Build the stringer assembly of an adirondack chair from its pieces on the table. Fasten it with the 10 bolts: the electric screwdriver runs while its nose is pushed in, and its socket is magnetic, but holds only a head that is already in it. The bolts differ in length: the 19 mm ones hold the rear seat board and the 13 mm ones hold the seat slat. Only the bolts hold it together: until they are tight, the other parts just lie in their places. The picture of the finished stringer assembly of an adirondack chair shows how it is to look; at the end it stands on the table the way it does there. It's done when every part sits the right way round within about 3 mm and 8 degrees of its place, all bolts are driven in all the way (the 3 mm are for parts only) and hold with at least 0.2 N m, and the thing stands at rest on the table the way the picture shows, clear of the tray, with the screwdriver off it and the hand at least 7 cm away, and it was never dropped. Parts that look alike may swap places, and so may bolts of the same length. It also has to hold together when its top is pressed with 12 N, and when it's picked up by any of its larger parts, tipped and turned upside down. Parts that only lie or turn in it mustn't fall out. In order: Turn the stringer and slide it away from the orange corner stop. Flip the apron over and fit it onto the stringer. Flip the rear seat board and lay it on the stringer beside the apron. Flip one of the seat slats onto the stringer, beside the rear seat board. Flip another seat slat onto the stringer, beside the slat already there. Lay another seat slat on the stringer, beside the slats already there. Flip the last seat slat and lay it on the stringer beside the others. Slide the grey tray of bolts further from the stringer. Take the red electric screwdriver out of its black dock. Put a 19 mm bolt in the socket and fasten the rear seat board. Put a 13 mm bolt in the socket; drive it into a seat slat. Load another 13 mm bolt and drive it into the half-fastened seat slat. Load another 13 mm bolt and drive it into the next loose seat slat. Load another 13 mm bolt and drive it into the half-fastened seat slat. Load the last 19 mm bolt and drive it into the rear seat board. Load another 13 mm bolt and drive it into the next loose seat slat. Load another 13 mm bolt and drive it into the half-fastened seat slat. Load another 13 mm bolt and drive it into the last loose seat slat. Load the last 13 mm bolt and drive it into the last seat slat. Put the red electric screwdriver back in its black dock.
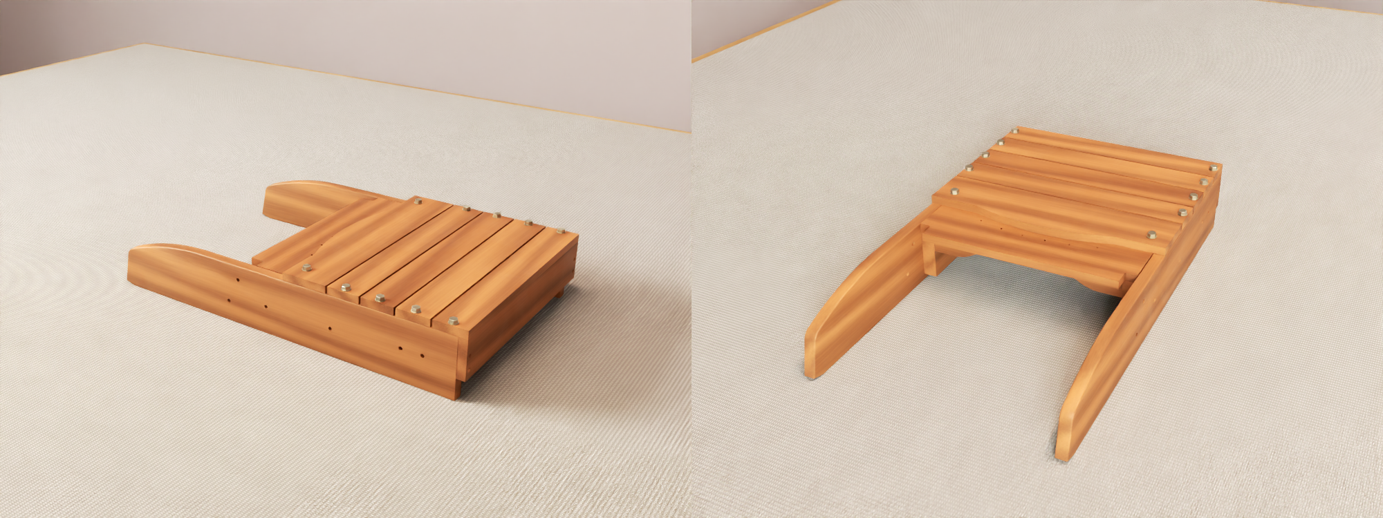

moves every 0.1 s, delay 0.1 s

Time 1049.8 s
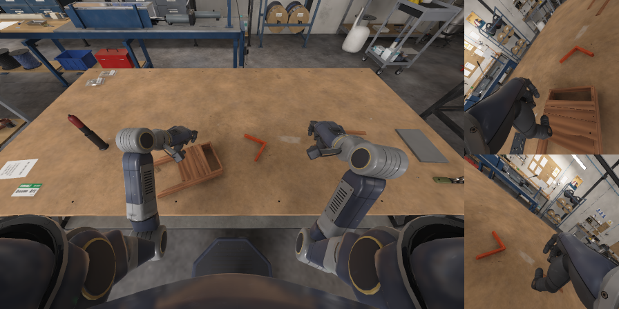C555 R565606333499594535500465594021t517522606i517573608m506543574r490540566l479539560e557633255 L452624342501598517452515414027t516482606i516424607m506456574r490460566l479461560e436632259 E500555

L467472486507480495500
L468473486507479495500
L470475487506481495500
L473478488505483496500
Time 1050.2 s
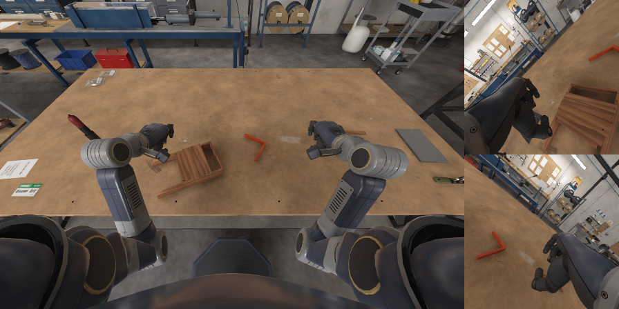C555 R565606333499594535500465594021t517522606i517573608m506543574r490540566l479539560e557633255 L438612336501596528483528406027t516482606i516424607m506456574r490460566l479461560e437633254 E500555

L480483491504487497500
L487489494503492498500
L494495497502496499500
hold
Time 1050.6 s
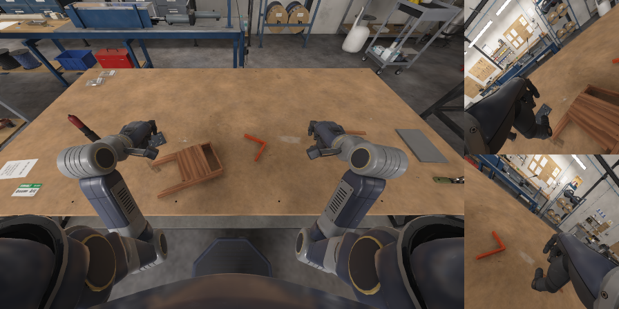C555 R565606333499594535500465594021t517522606i517573608m506543574r490540566l479539560e557633255 L430605333501594534500534406027t516482606i516424607m506456574r490460566l479461560e436633255 E500555

L500499499
hold
hold
L500500499
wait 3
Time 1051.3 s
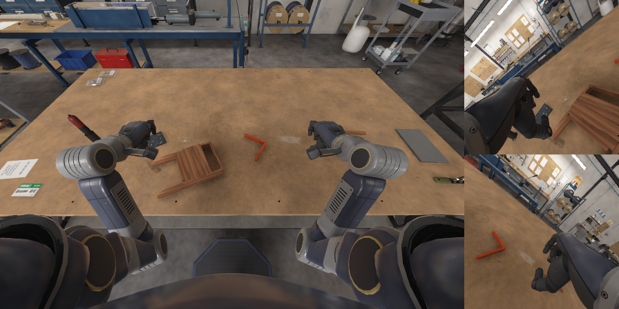C555 R565606333499594535500465594021t517522606i517573608m506543574r490540566l479539560e557633255 L430605333500594534500534406027t516482606i516424607m506456574r490460566l479461560e437633254 E500555

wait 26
B500494500
B500480501
B500465503
B500456504
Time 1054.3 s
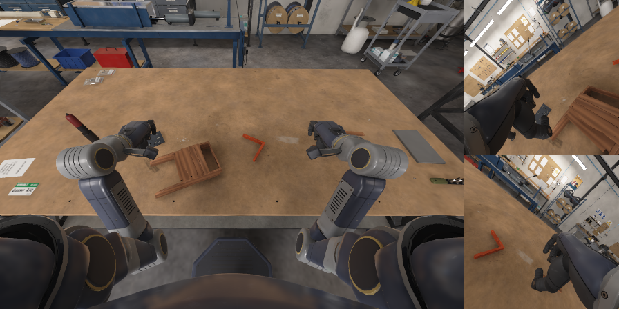C555 R567605333500594535499465594021t517522606i517573608m506543574r490540566l479539560e560633255 L432606333501594534501534406027t516482606i516424607m506456574r490460566l479461560e439633254 E500555

B500456503
B500465502
B500481501
hold
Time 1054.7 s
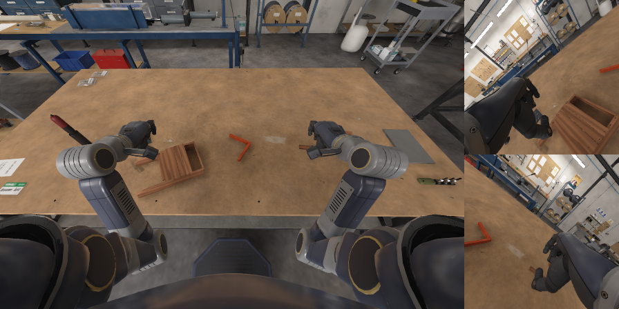C555 R569605338499594535501465594021t517522606i517573608m506543574r490540566l479539560e558632259 L434603338500594534500534406027t516482606i516424607m506456574r490460566l479461560e437632259 E500555

hold
hold
hold
hold
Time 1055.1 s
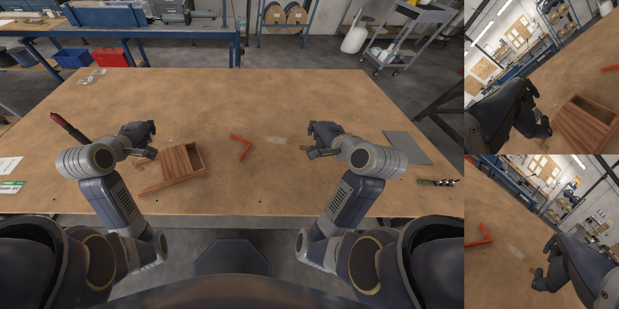C555 R569603335499594535498465594021t517522606i517573608m506543574r490540566l479539560e564631257 L434604333500594534502534406027t516482606i516424607m506456574r490460566l479461560e443631254 E500555

hold
hold
hold
hold
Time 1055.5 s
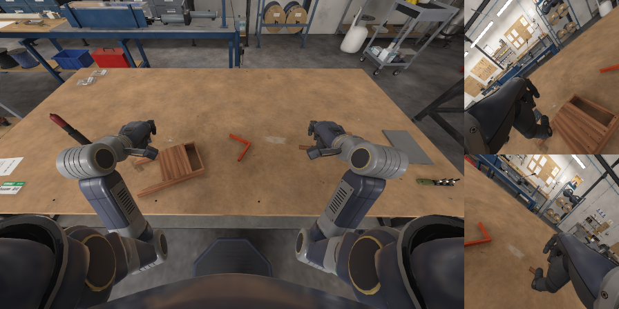C555 R568604338499594535500465594021t517522606i517573608m506543574r490540566l479539560e560632259 L433604338500594534500534406027t516482606i516424607m506456574r490460566l479461560e439632259 E500555

hold
hold
hold
hold
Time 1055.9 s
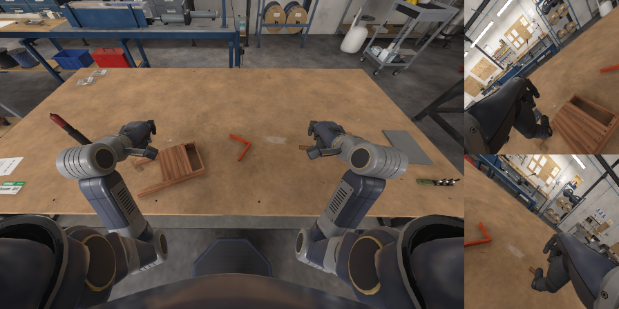C555 R568604337499594535500465594021t517522606i517573608m506543574r490540566l479539560e561632259 L433604338500594534500534406027t516482606i516424607m506456574r490460566l479461560e440632259 E500555

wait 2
R502501500
R505504504499500500500
R510508509498501500500
R516514516496502500500
R522519522495503501500
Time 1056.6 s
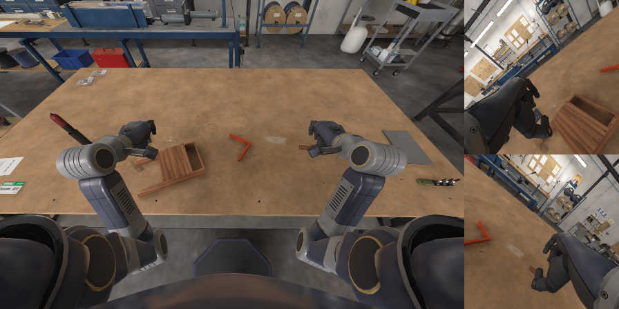C555 R571606340500594533501467594021t517522606i517573607m506543574r490540566l479539560e561631260 L433604338500594534500534406027t516482606i516424607m506456574r490460566l479461560e440632259 E500555

R526522526494503501500
R527524527493503500500
R528524528494503500500
R528524528494503500500
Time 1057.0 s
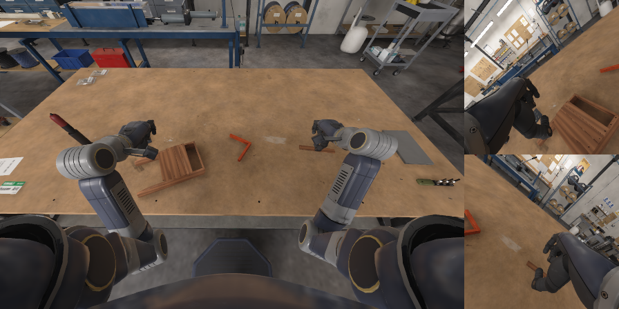C555 R581616351500597524505476597021t517522606i517573607m506543574r490540566l479539560e565630266 L433604338500594534500534406027t516482606i516424607m506456574r490460566l479461560e440632259 E500555

R529524527494503500500
R529524527494503500500
R528525527494503500500
R528525527494503500500
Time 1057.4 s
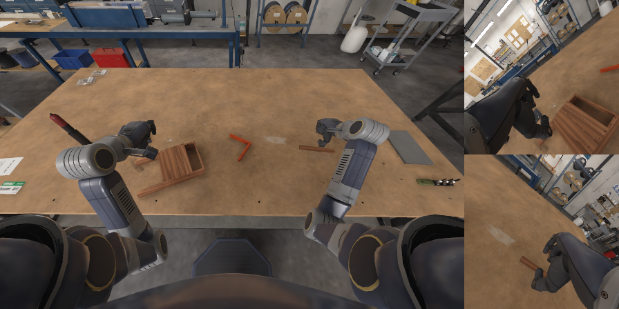C555 R594627363499599514509486599021t517522606i517573607m506543574r490540566l479539560e569626274 L433604338500594534500534406027t516482606i516424607m506456574r490460566l479461560e440632259 E500555

R527525527494503500500
R524526524494503500500
R520531519496502500500
R514534513498502499500
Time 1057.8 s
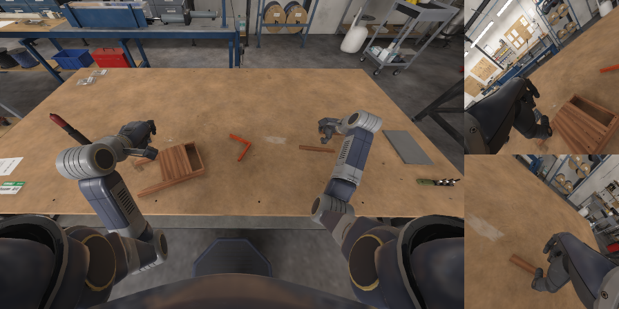C555 R605639374499600503513497599021t517522606i517573607m506543574r490540566l479539560e575619283 L433604338500594534500534406027t516482606i516424607m506456574r490460566l479461560e440632259 E500555

R508535506499501499500
R502532502
R500524499
R499514499
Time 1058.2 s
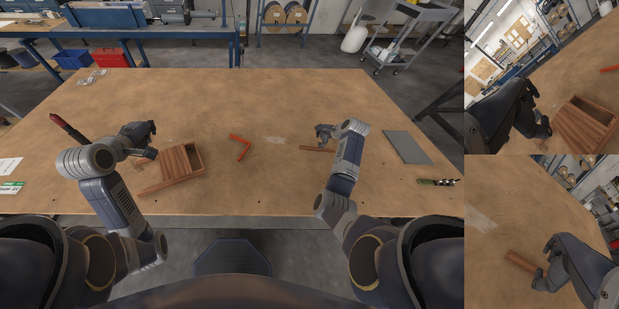C555 R610654378499600500515500599021t517522606i517573607m506543574r490540566l479539560e576618284 L433604338500594534500534406027t516482606i516424607m506456574r490460566l479461560e440632258 E500555

hold
R499501499
hold
hold
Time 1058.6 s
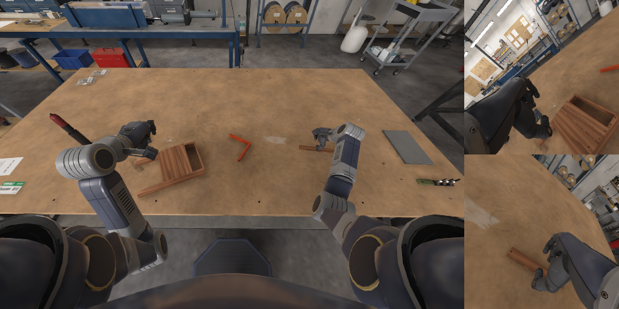C555 R609658378499600501515499599021t517522606i517573607m506543574r490540566l479539560e575619283 L433604338500594534500534406027t516482606i516424607m506456574r490460566l479461560e440632259 E500555

R500499499
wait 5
R500503499
R501509498
R501515497
R502519496500501500500
